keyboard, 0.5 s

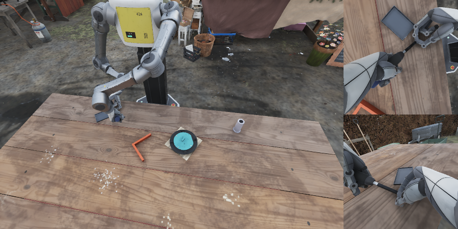R -421 859 746, 25 71 -66, -94 1 -34, 0, tips 19 45 123, 20 56 123, 7 48 68, -12 46 60. L -320 806 647, 73 61 31, 62 -78 9, 0, tips 25 -81 122, 25 -82 98, 5 -51 83, -12 -38 77. Base. Camera 870, -2 78 63, 100 2 0

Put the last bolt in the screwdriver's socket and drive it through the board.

L> a4 f5 w8
